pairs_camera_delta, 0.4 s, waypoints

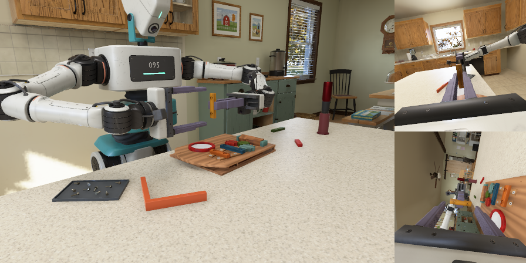R 12 -73 744, 76 -17 62, 2 97 25, 92. L 55 -81 772, -76 17 -62, -65 -17 74, 16. Base. Camera 283, -2 -97 -25

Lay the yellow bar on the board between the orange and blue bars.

R: position x=+2 y=+0 z=+1 rotation rx=-0.2 ry=+0.1 rz=+0.2 | L: position x=-2 y=+1 z=-1 rotation rx=+0.0 ry=+0.1 rz=+0.0 grip=-16 | base forward=+0 left=+0 turn_left=+0.0
